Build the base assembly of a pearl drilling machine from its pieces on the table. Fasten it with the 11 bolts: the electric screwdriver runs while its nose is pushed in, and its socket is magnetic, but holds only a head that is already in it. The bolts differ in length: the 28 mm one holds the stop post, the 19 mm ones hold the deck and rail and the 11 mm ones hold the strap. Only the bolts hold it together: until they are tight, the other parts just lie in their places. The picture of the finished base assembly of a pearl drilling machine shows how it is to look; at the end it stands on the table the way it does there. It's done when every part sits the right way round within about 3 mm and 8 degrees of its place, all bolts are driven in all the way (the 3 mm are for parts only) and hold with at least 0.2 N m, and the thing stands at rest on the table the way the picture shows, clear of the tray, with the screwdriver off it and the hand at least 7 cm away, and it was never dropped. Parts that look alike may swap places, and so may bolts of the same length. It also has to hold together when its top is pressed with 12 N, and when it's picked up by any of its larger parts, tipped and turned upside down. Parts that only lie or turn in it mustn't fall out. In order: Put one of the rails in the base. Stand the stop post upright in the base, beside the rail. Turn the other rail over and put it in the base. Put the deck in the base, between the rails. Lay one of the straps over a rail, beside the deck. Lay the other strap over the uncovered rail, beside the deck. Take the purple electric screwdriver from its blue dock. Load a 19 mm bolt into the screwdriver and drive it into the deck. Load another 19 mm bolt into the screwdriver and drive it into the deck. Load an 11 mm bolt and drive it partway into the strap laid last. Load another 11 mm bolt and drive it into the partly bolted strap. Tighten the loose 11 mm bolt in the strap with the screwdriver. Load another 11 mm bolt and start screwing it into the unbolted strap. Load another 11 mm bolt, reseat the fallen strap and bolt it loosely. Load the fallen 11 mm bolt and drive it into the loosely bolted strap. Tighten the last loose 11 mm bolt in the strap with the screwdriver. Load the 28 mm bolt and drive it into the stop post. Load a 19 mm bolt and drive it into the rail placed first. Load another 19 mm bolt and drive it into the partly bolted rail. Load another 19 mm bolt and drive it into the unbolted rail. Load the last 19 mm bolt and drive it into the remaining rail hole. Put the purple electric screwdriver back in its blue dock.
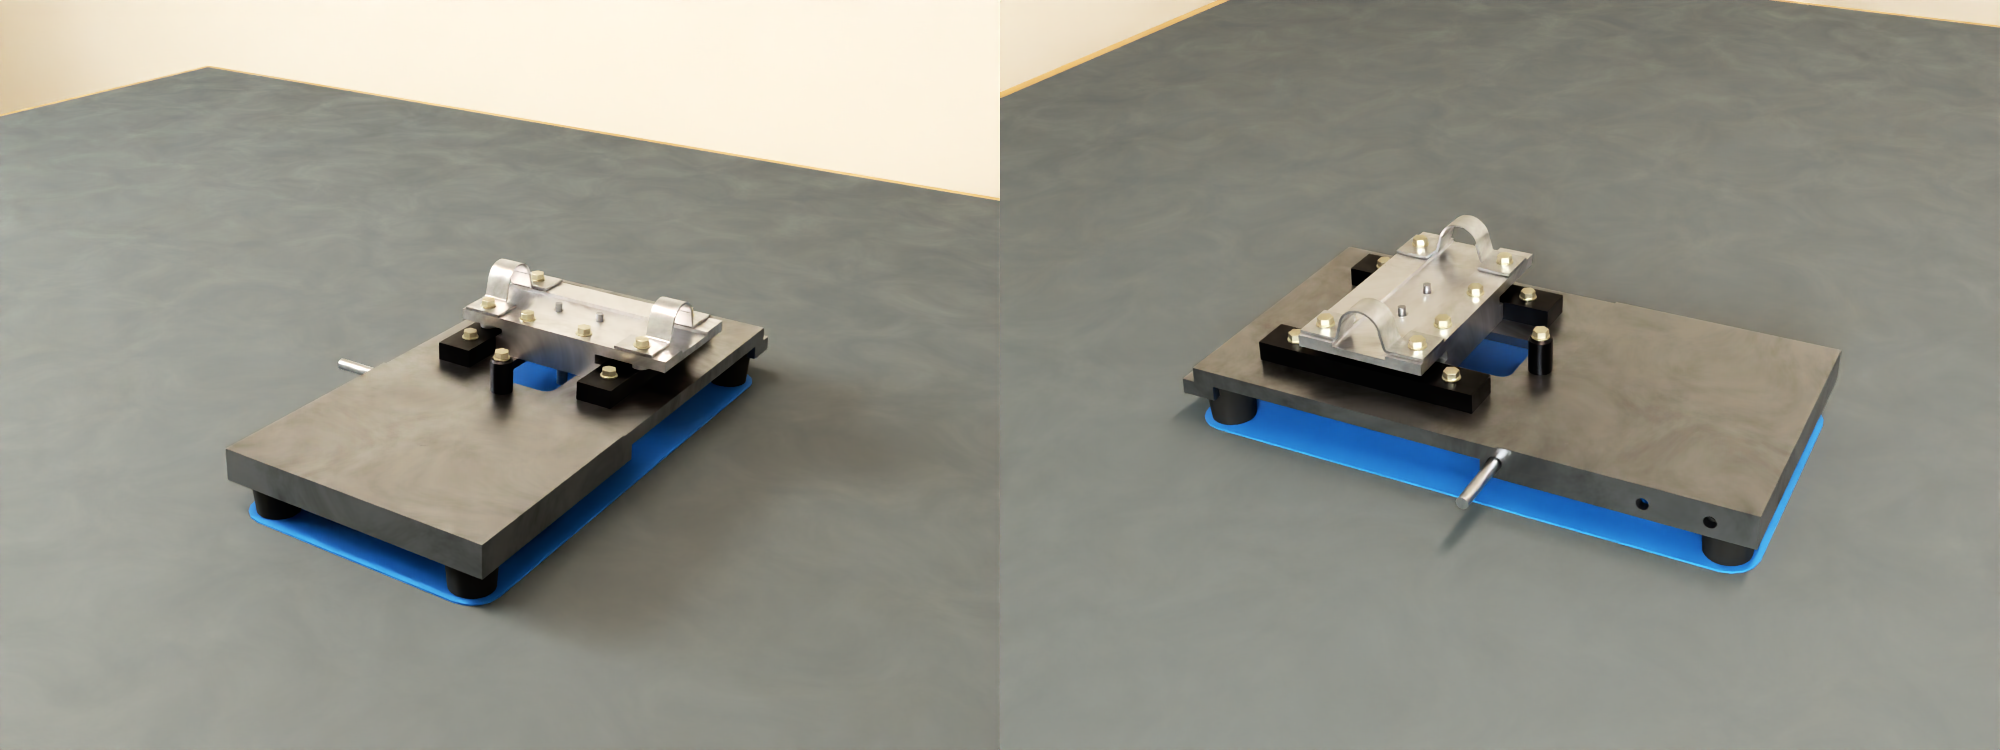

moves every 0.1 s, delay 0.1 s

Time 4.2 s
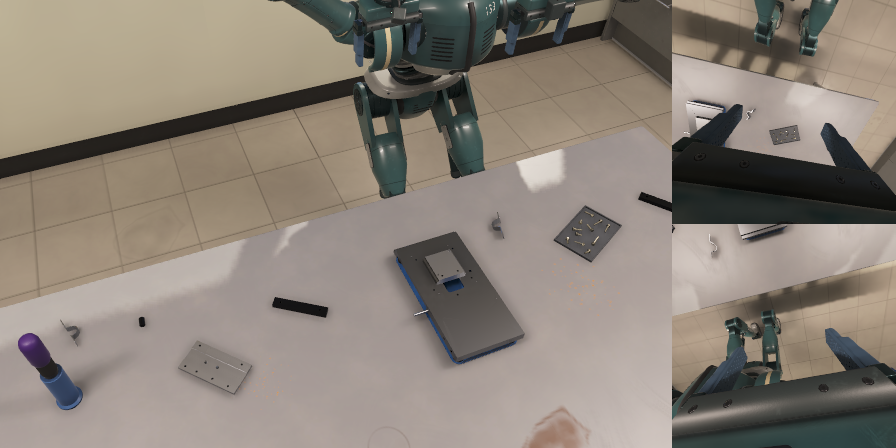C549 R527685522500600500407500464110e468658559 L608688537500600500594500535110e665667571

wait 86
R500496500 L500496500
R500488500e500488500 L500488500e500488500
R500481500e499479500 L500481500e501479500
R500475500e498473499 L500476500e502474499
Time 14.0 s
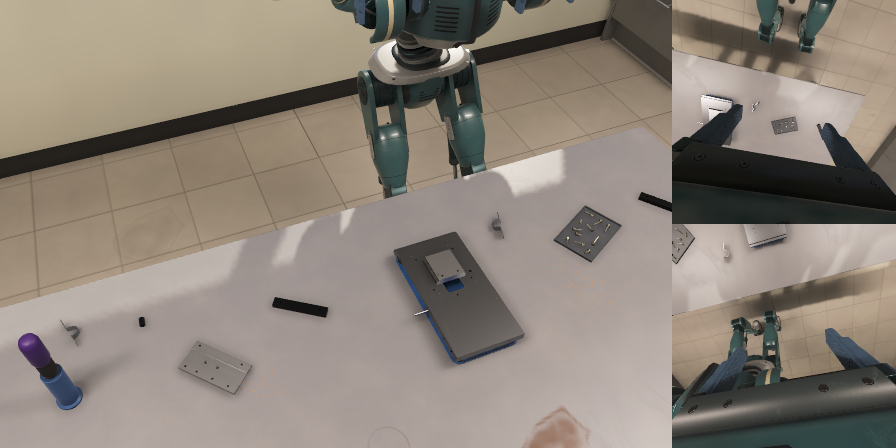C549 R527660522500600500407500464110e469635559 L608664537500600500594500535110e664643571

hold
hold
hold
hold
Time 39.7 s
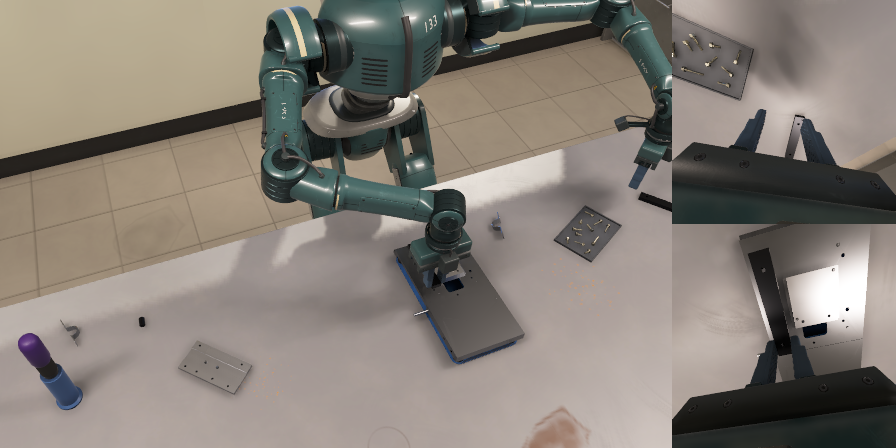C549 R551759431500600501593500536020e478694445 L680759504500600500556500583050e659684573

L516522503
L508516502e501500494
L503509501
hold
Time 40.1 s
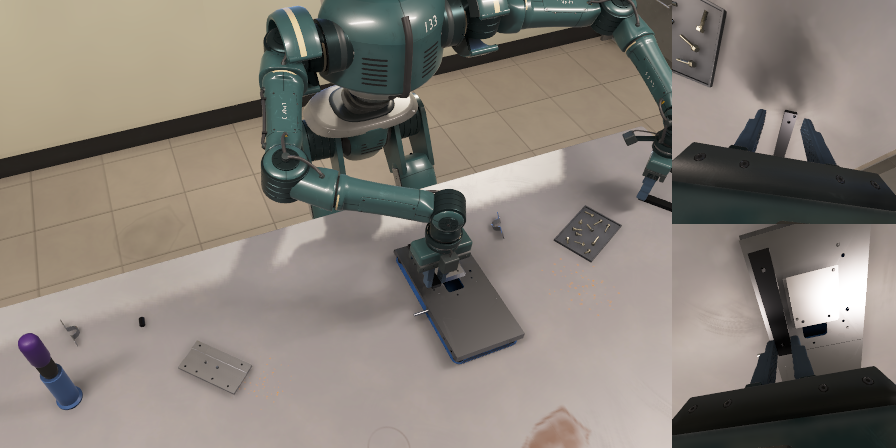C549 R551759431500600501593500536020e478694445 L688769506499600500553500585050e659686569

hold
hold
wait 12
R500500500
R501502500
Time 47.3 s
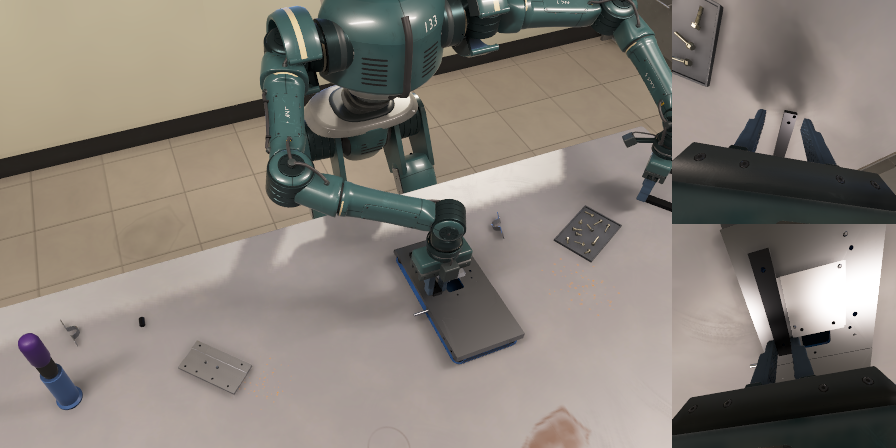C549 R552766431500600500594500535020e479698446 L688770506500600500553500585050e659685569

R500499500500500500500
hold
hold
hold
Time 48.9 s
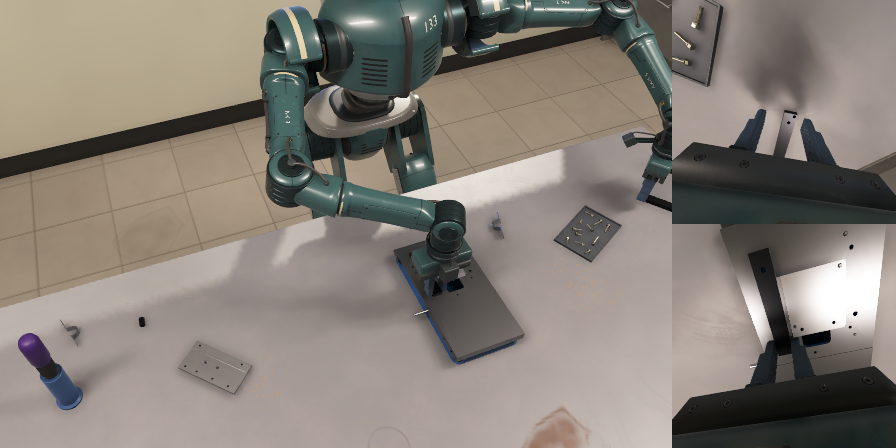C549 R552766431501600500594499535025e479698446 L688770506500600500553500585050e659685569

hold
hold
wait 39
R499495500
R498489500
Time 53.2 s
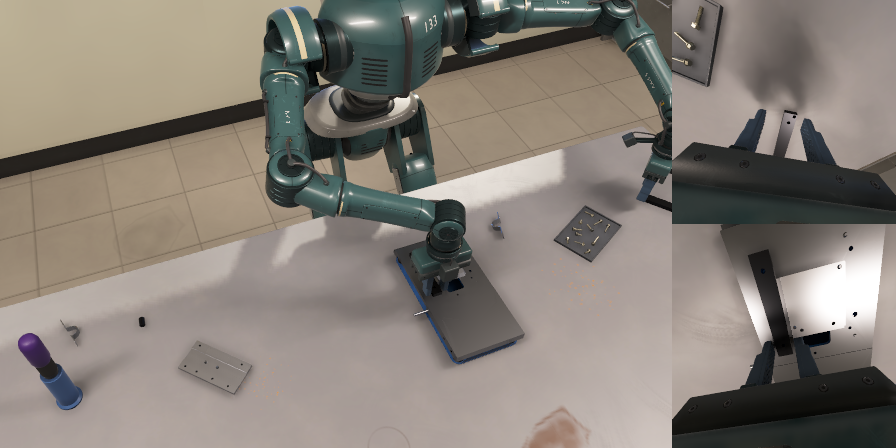C549 R552766432500600500594499535028e479698446 L688770506500600500553500585050e659685569

R488485499499500500500
R474485499
R461487498499500500500
R452491499499500500505
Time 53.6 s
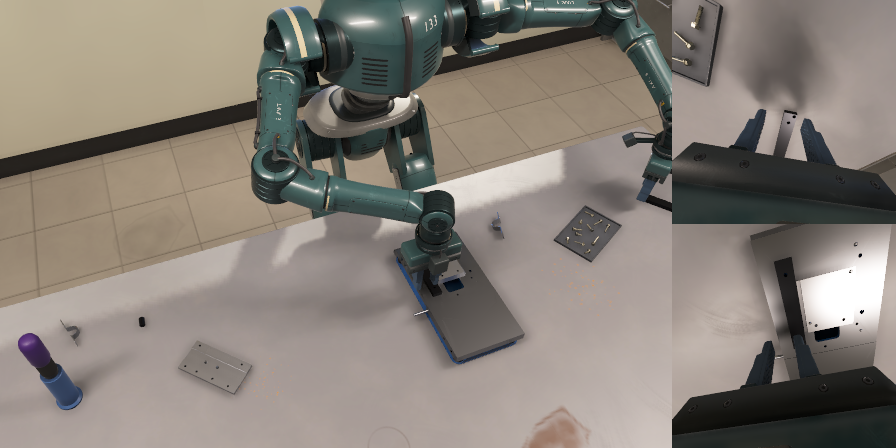C549 R544760431501600499594500535028e473695445 L688770506499600500553500585050e659685569

R448495498498500499500
R446498497
R445500498499500500497
R446500499498500500500
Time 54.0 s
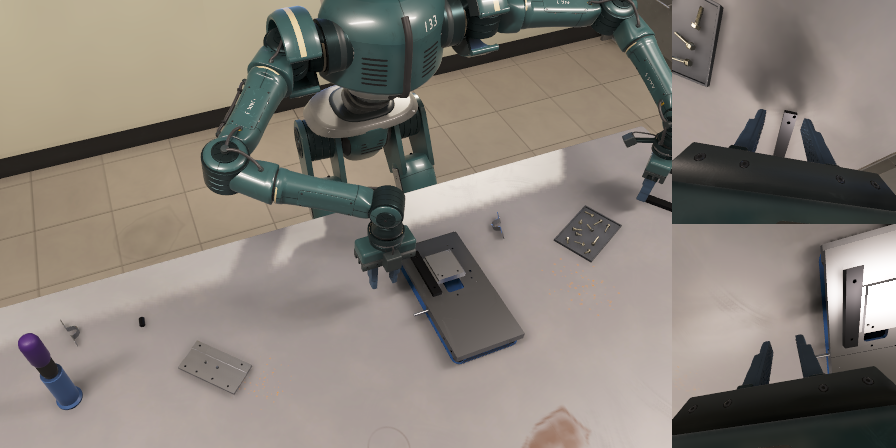C549 R521758430502600496594500535033e451693448 L688770506499600500553500585050e659685569

R447501499498500499500
R447501499498500499500
R447502499498500500500
R447502499498500500500
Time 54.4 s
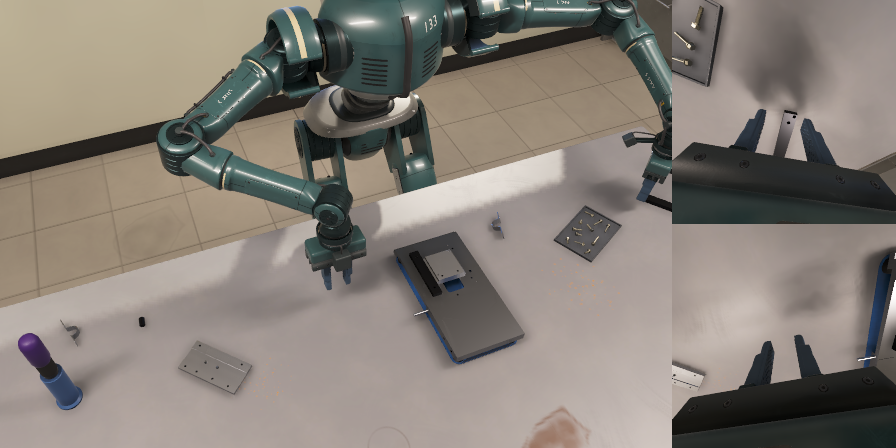C549 R498759430503600493594500535030e430691459 L688770506499600500553500585050e659685569

R446502500498500499500
R446503499498500499500
R446503500498500500500
R446502500498500500500
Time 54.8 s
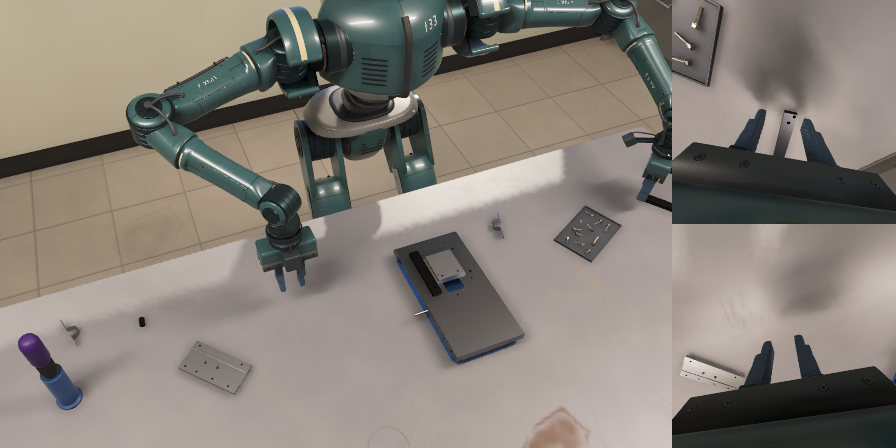C549 R475760429504599489594500535030e413688474 L688769506499600500553500585050e659685569

R445503499498500499500
R445505497498500499500
R446506497498500499500
R447505497497500500500
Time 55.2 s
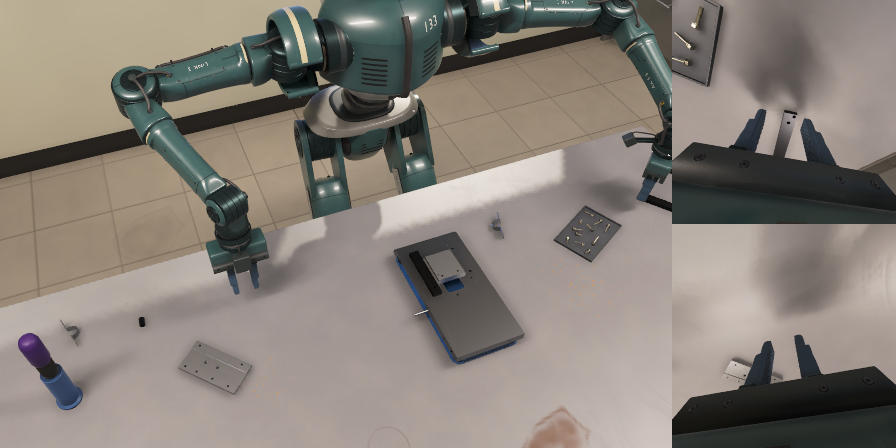C549 R451761429506599486593499536030e404683490 L688769506500600500553500585050e659685569

R446505497498500500500e491496525
R446505497498500499500
R447505497498500499500
R447506498498500500500
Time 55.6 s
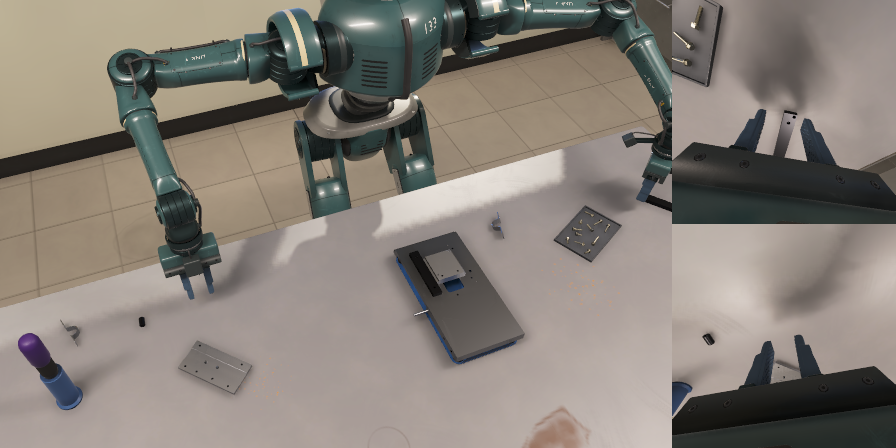C549 R427763427507598483593499536030e400681501 L688770506500600500553500585050e659686569

R447507499498500500500
R447508501498500500500e498501508
R453510501498500499500 Le500497499
R462512499e500504497
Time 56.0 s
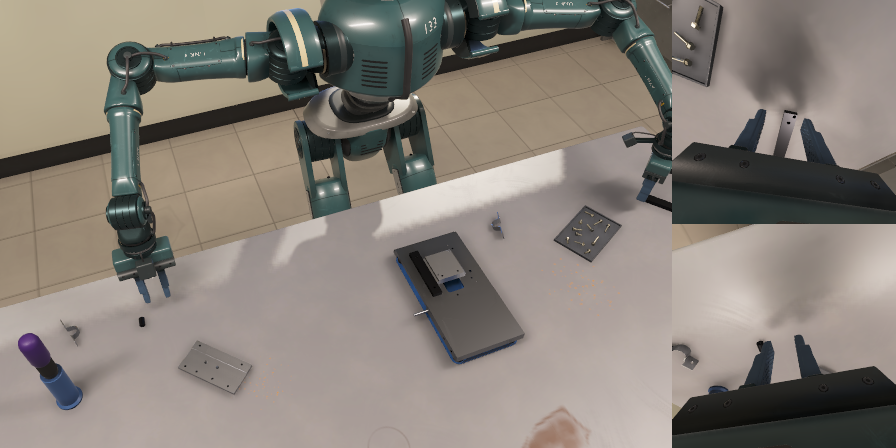C549 R405767427508598480593500535030e399680506 L688770506500600500553500585050e659686569

R476514499
R489513499
R496508500499500501500
hold
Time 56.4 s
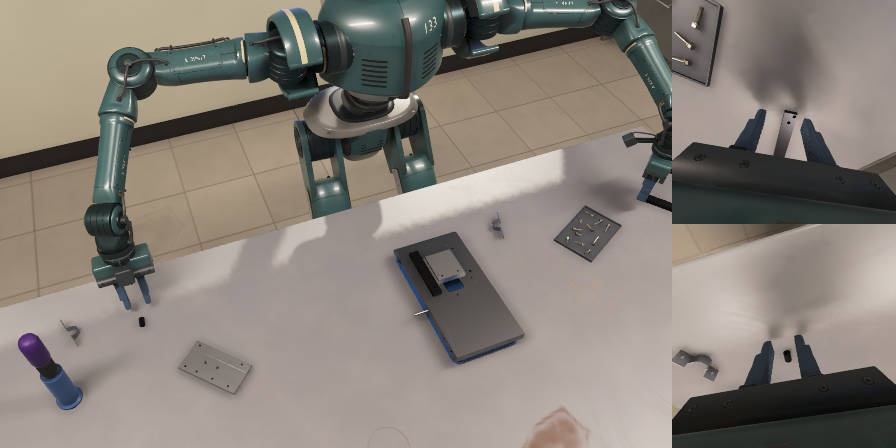C549 R396772427509597479593499536030e399681504 L688769506500600500553500585050e659686569

hold
hold
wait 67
R500500500500500500496
R500496498505500501500
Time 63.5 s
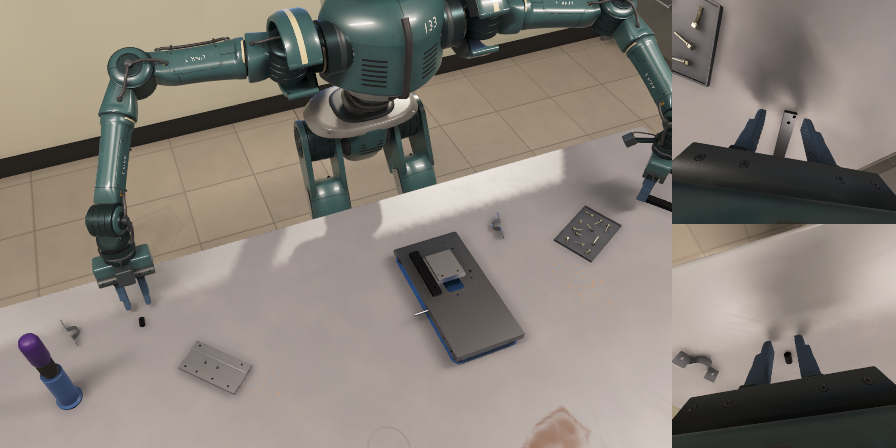C549 R396773427508597479593500536030e399681504 L688770506500600500553500585050e659686569

R501490496511500503500
R503486490520501507500
R504485483529503511500e524513440
R507491481531503511500
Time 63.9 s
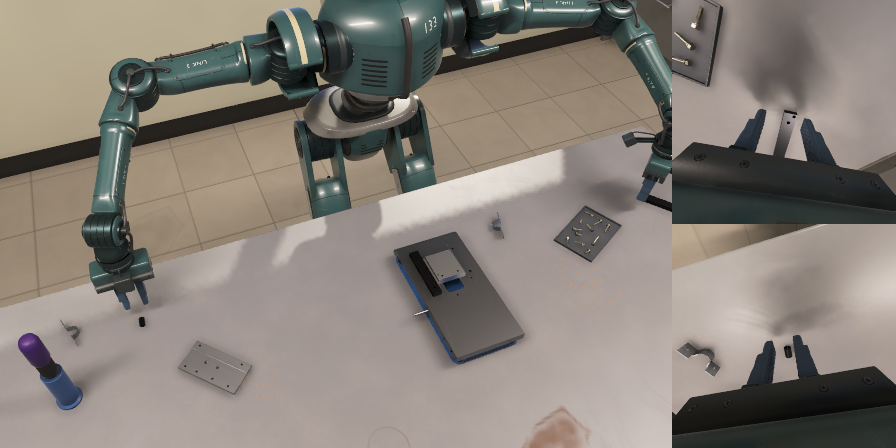C549 R396768424501600500594499534026e402683496 L688769506500600500553500585050e659686569

R508500484527502509500
R506507488522502508500
R504514494514501506500
R503519498507500504500
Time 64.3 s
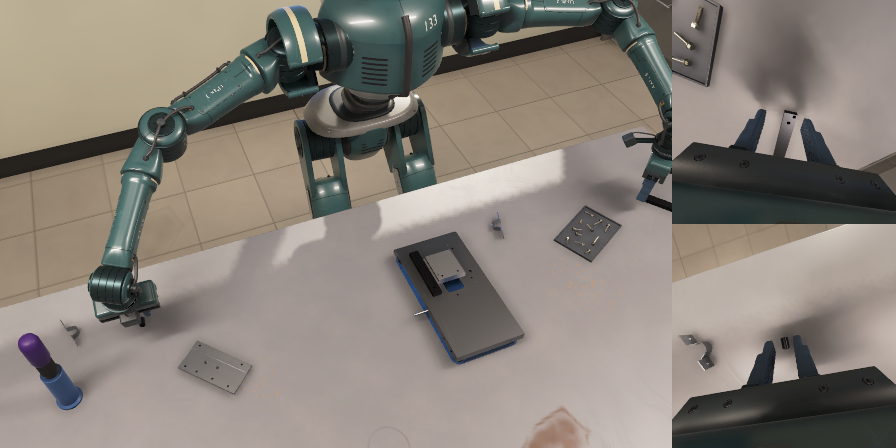C549 R399769417490592537595498530026e419692469 L688770506500600500553500585050e659685569

R500517500
R500512500500500500474
R499506500500500500500
hold
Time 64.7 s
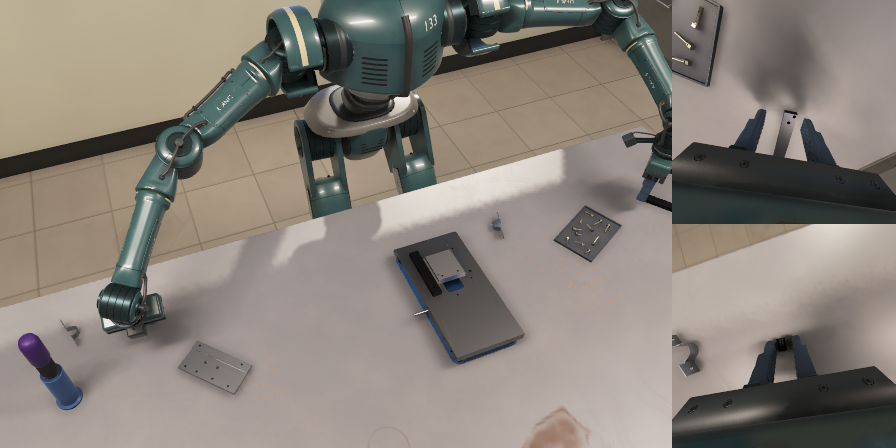C549 R400775418488591540595499530019e426697463 L688770506500600500553500585050e659685569

hold
hold
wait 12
R500498500
R500493500
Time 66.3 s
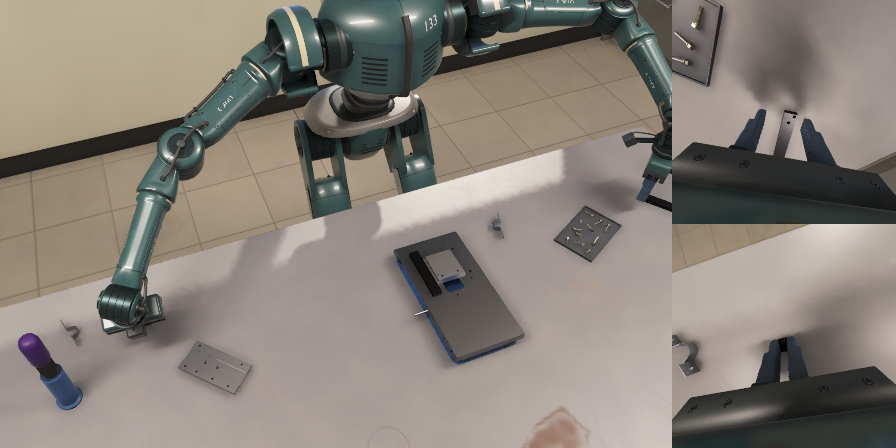C549 R399775418488591541595499530011e427698463 L688770506500600500553500585050e659685569

R504488501500499499500e490487505
R515486503500497496500
R529485504501496492500
R542485504501494488500
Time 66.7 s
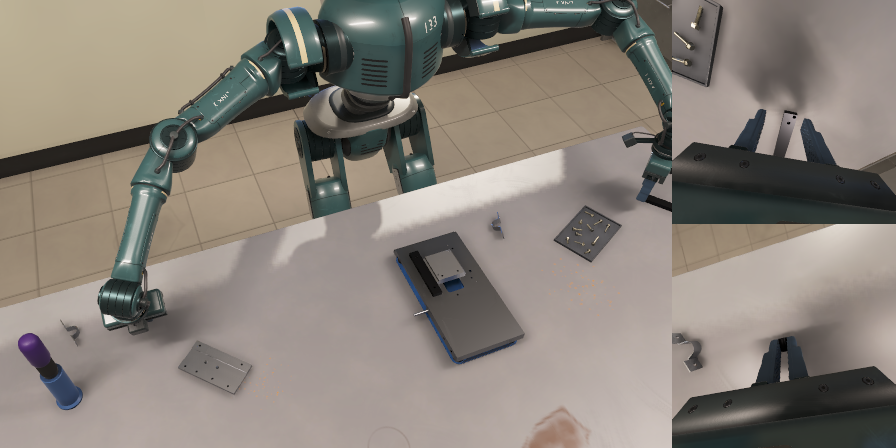C549 R402771418489591540594497533011e423693465 L688770506500600500553500585050e659686569

R551487504501492485500
R555489503500491484500
R556491503499490483500
R556493503499490482500
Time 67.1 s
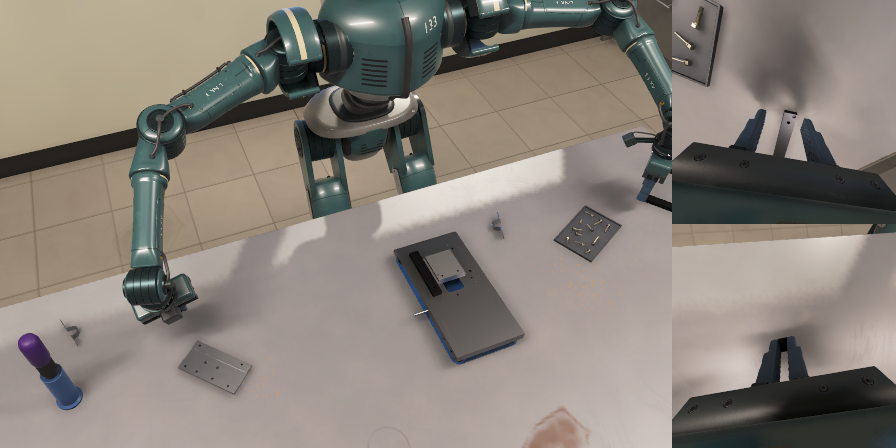C549 R423765420502592540588479543011e418690469 L688769506500600500553500585050e659685569

R556494503498490482500
R557495503497489481500
R557495504496489481500
R558495503495489481500e504500496
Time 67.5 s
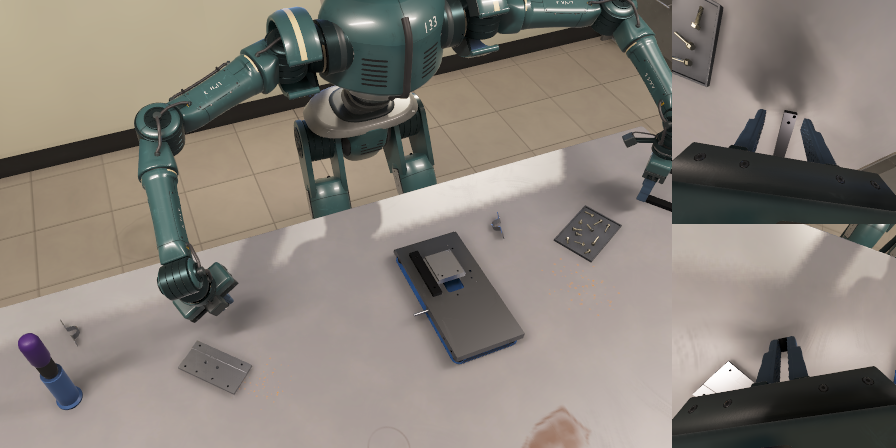C549 R447762421520590539571459557011e418690469 L688770506500600500553500585050e659685569

R558496502495489480500
R557497503494490480500
R556497503492490480500
R556495504491490481500
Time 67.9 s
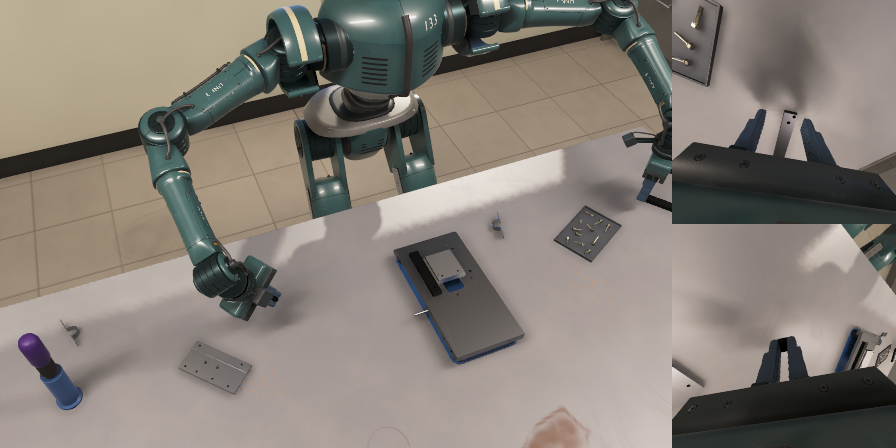C549 R472760423539584537547447571011e420691467 L688770506500600500553500585050e659685569

R557495505490490481500
R557495506490491481500
R555495505489492481500e509507493
R554496505488492482500
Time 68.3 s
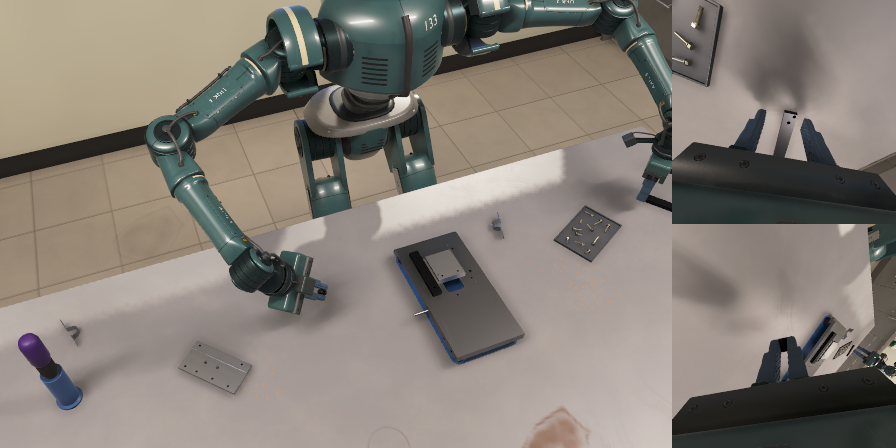C549 R497758425557576532520449584011e423695465 L688770506500600500553500585050e659685569

R555496504488493483500
R556497503488494483500
R556498502487494484500
R554499502487495485500
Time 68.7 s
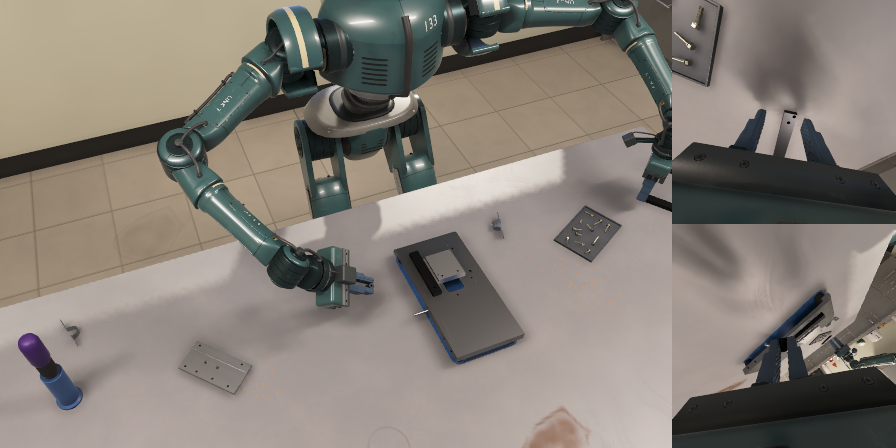C549 R521756427572564527499463593011e429700461 L688769506500600500553500585050e659685569

R554500502487496485500
R554500503487496486500e526518491
R552501503488497488500
R546503503489498490500
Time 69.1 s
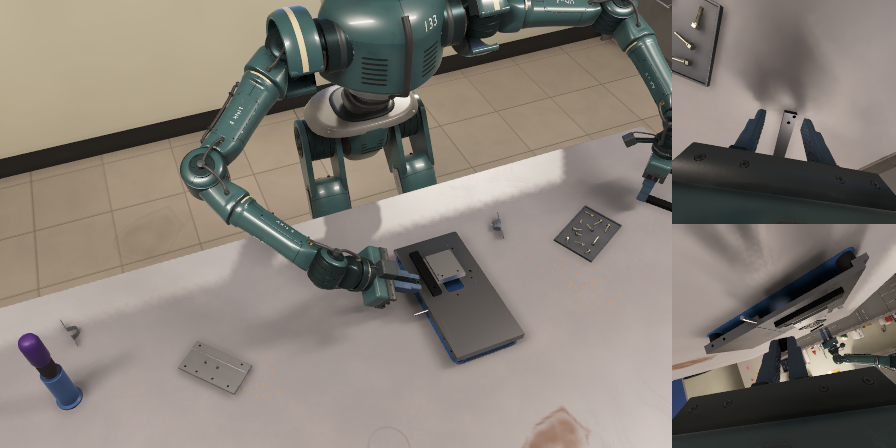C549 R545756428583551522485483597011e439708458 L688770506500600500553500585050e659685569

R538506503491498492500
R528508501494499494500
R518509501496500496500
R508509500
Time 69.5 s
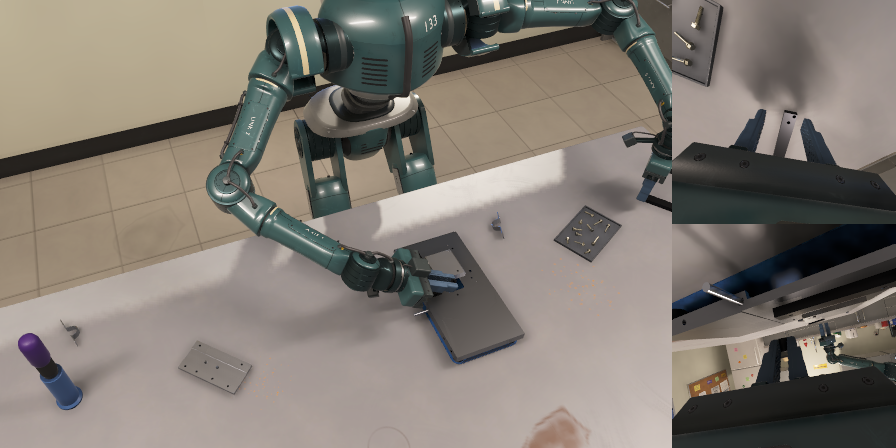C549 R562758429588543518481498598011e450716456 L688770506500600500553500585050e659685569

R502508500
R500505500
hold
hold
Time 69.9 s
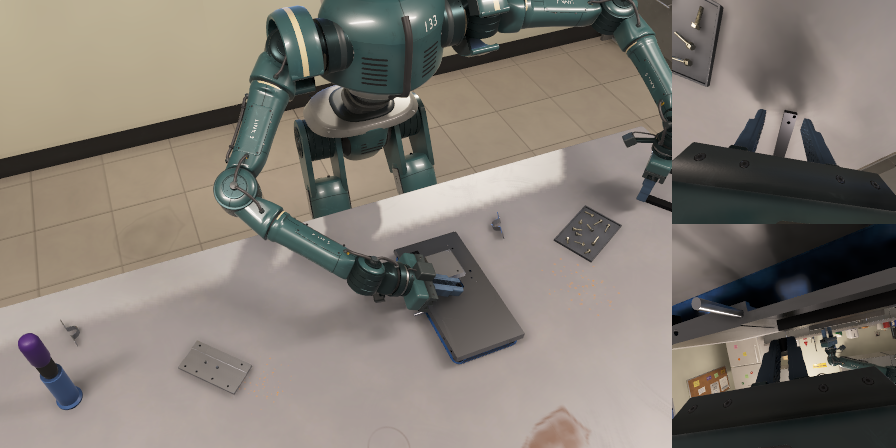C549 R564761429589542517481500598011e452718457 L688769506500600500553500585050e659685569

hold
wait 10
R500502500
R499505500
R499506500
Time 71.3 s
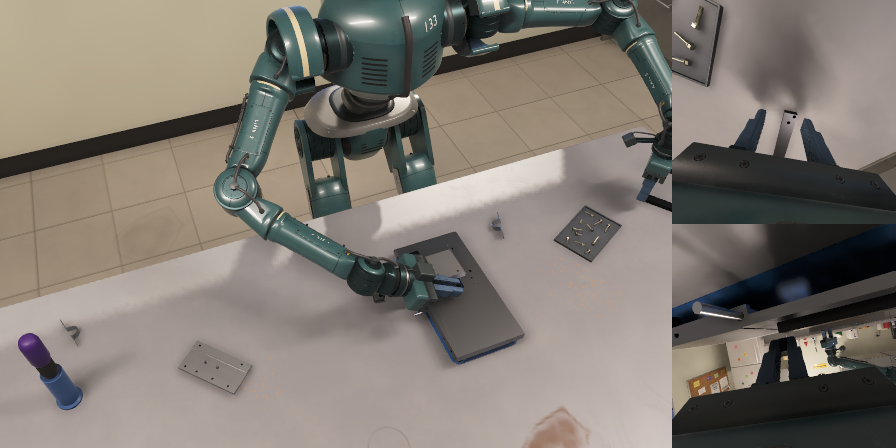C549 R564762429589542517481500598011e452718457 L688770506500600500553500585050e659685569

R499506500
R500504500499500501500
R501503500
R502502501
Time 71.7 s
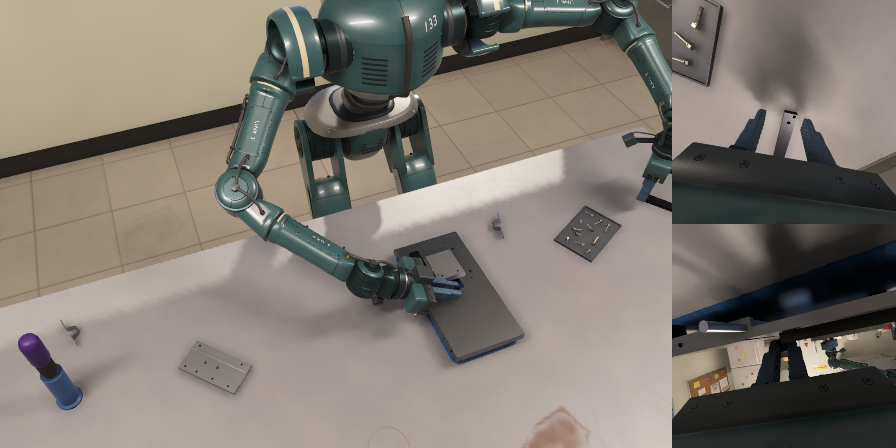C549 R563764429589543517481501598011e453719457 L688770506500600500553500585050e659685569

R502503501
R502503500
hold
R501502500
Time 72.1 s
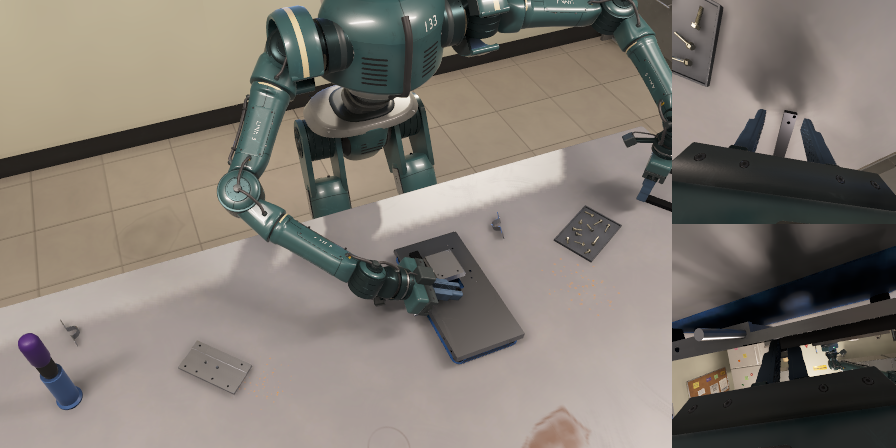C549 R564765429589543517481501598011e454720457 L688770506500600500553500585050e659685569

R501503500
R500500500
hold
hold
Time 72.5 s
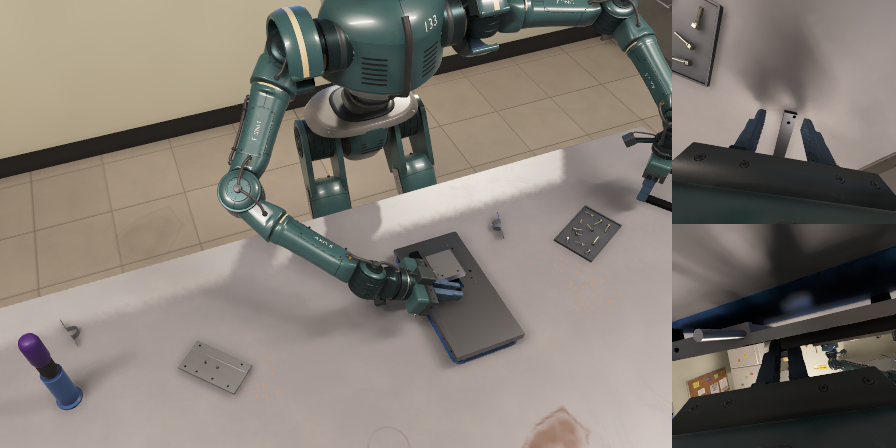C549 R564765429589543517481501598011e454720457 L688770506500600500553500585050e659685569

hold
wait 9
R500500500500500500514
R500500500500500500509
hold
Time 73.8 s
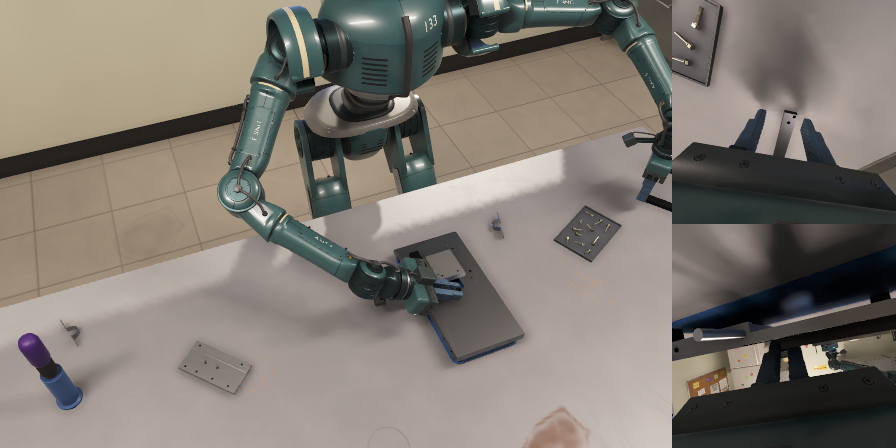C549 R564765429589543517481501598015e454720457 L688770506500600500553500585050e659685569

hold
hold
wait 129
R500500497 L500500500500500500485
R495497496 L505503501
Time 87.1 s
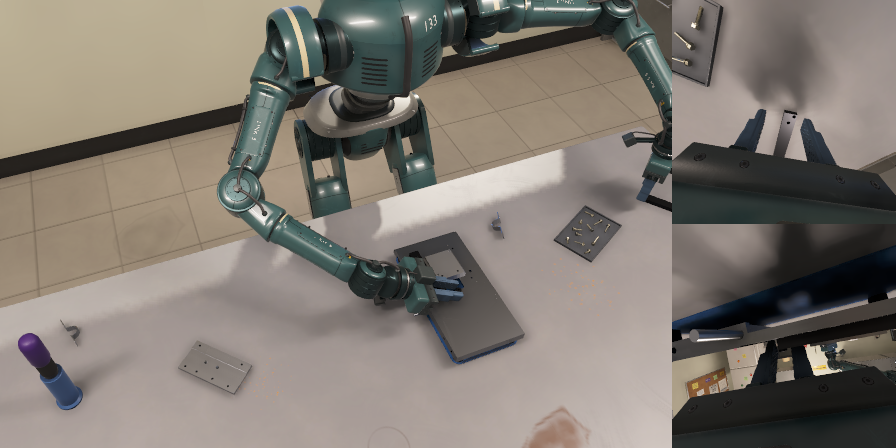C549 R564765430589543517481500598020e454720457 L688769506500600500553500585050e659685569

R488494495 L511506503
R484488496506502499500 L510510502
R482482501514504498500 L505513501
R480474504525507498500 L502512500
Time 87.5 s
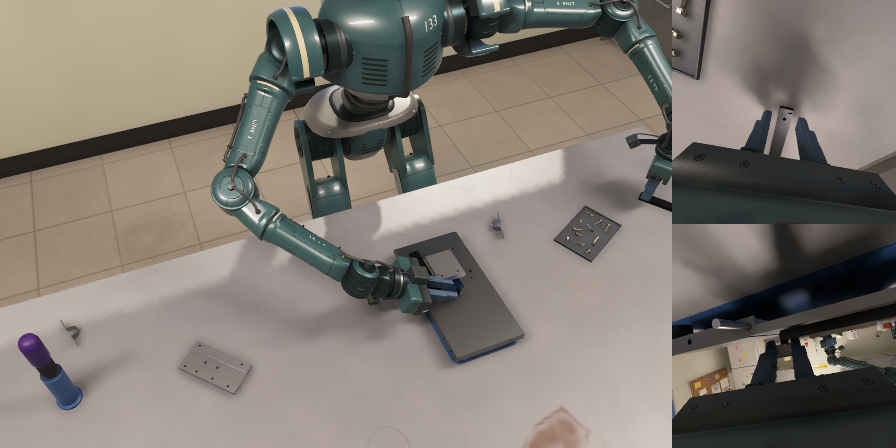C549 R560762428589542517482497598020e450719458 L691772506499600500553500585035e660686567

R477467507534508498500 L501509500500500500465
R477464509539508498500 L500505500
R478463512541507499500 L500502500
R479464514542505500500
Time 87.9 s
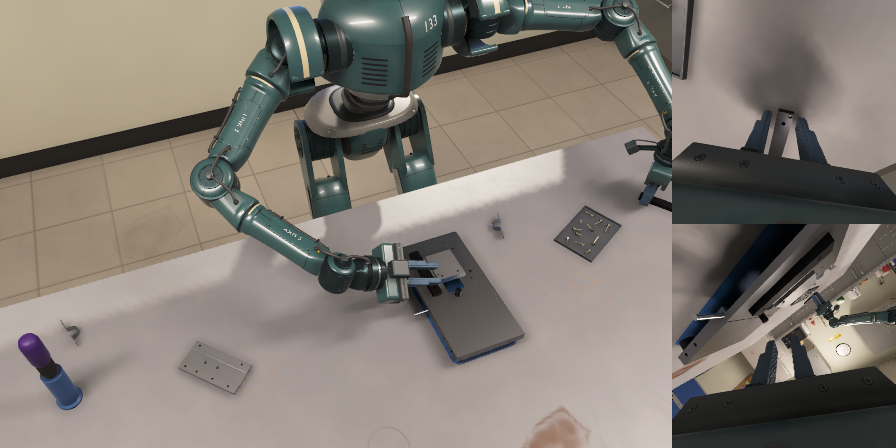C549 R550749431592530524493453588020e440714460 L692776506499600500553500585035e660687565

R479465515542504500500
R479468517540503500500
R479471517537501501500e480486509
R482480516532499501500
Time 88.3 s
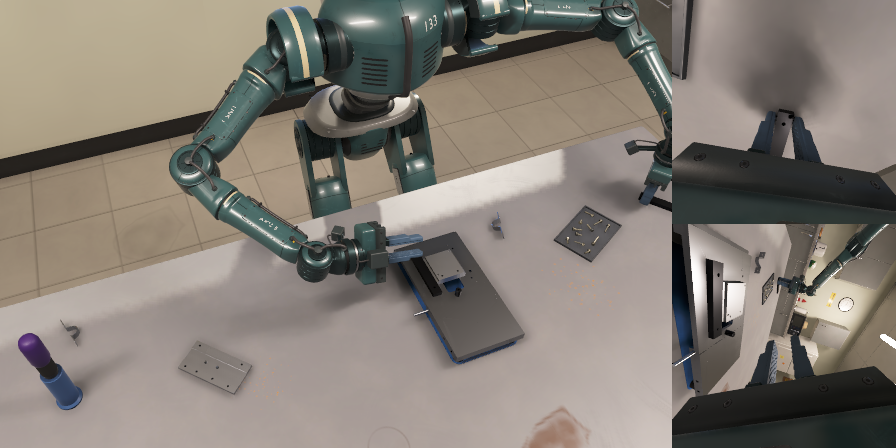C549 R541734438594513531497411545020e430709464 L692776506499600500553501585021e660687565

R485491514526498501500
R489500512519498501500
R493503508512499501500
R497504504506500501500
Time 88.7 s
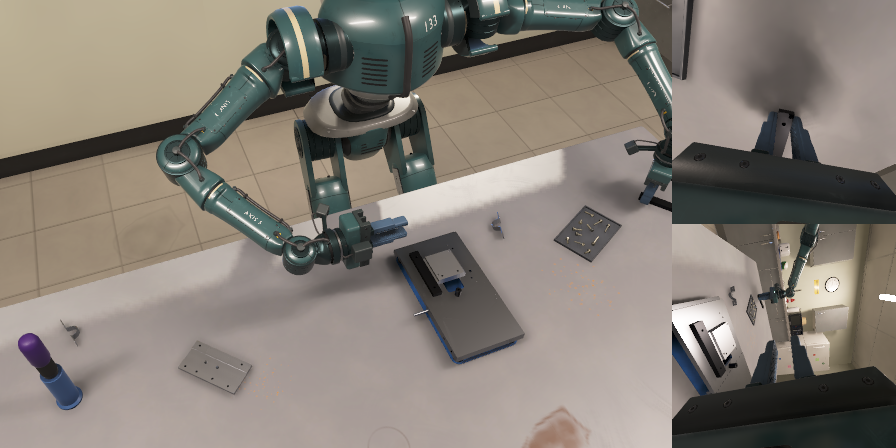C549 R534729444594501535499400506020e425706467 L692776506499600500553500585020e660687565

R499502501502500500500
hold
hold
hold
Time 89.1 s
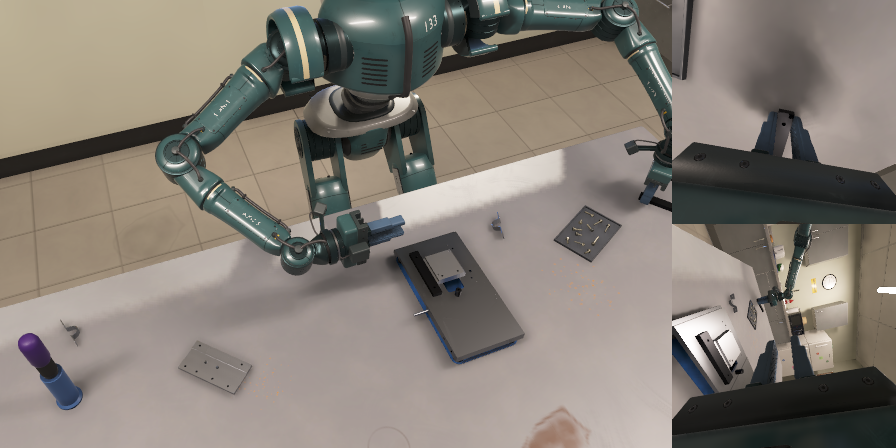C549 R533730445593499536499400500020e424706468 L692776506499600500553500585020e660687565

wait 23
R500500500500500500516
R505500502 L500496500
R513500505 L499490500
R522500509 L492484499499501502500
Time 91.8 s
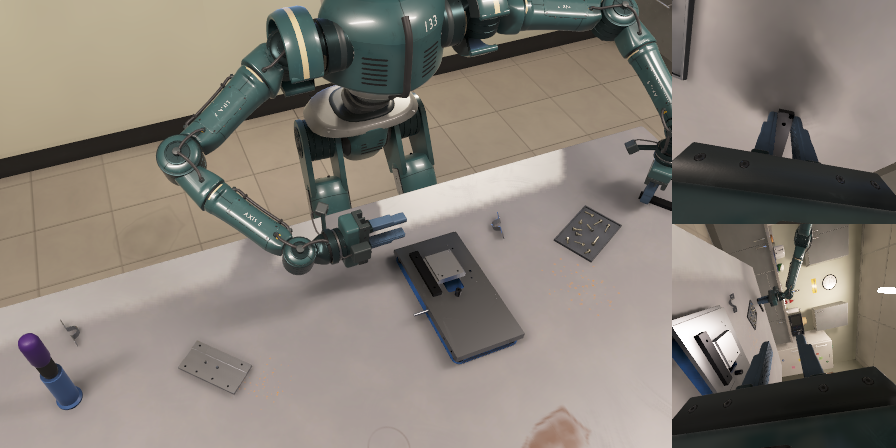C549 R535730445593500536499400500036e425707468 L692775507499600500553500585020e660687566

R528500512 L482480497497502505500
R528500512 L468479493496503508500
R525499511 L456479489495505511500
R519499508 L450480488494506513500
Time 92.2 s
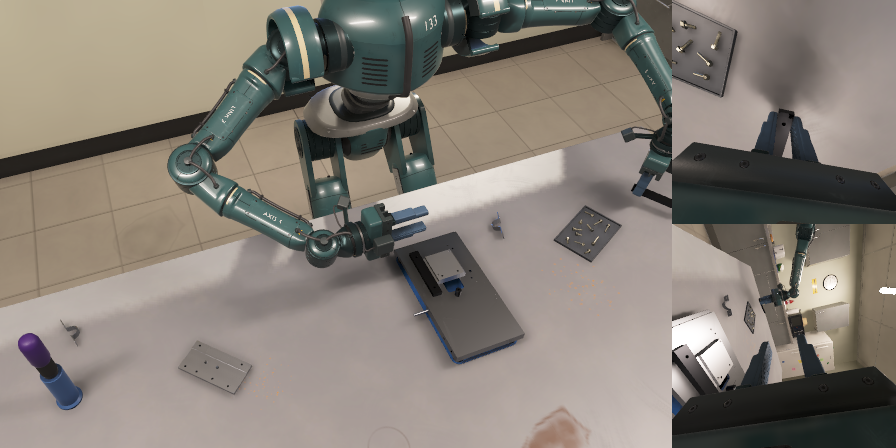C549 R546730450593499536499400500036e430710465 L681767504490599496555509583020e659685571

R513500505500499500500 L448481489493506514500
R507501503 L446483489492507515500
L445484489492507516500
L445484488491507516500
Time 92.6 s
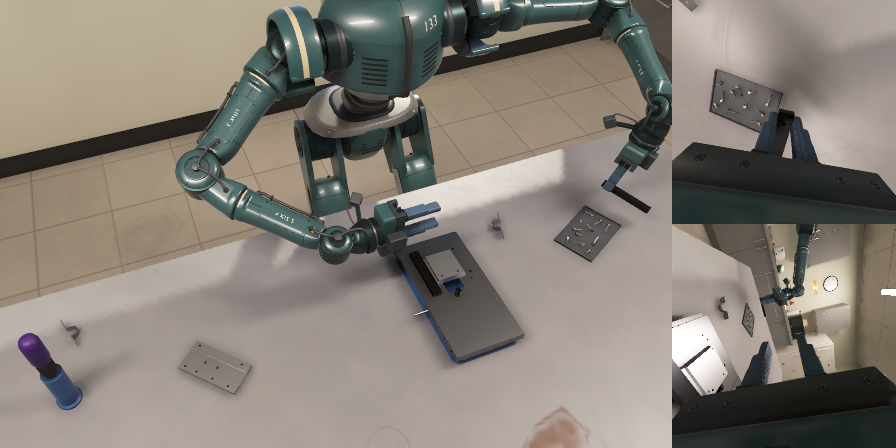C549 R551730452593499537499400500036e434712463 L658759500469594488559529575020e659684576

L445484488490507516500
L445484488490507516500
L445485488489506516500
L446484487488506516500
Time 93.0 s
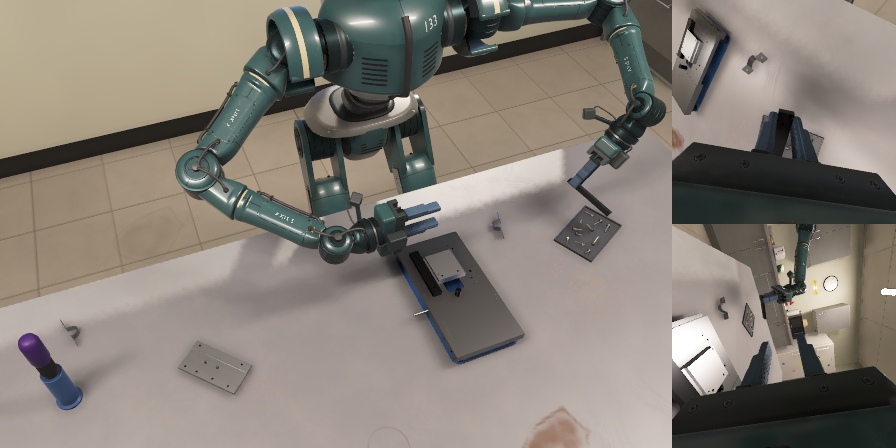C549 R551730452593499537499400500036e434712463 L635752495446582480557553563020e658684578

L447484488488506517500e501499495
L447484488488505517500
L446485488487504516500
L455488490489504513500
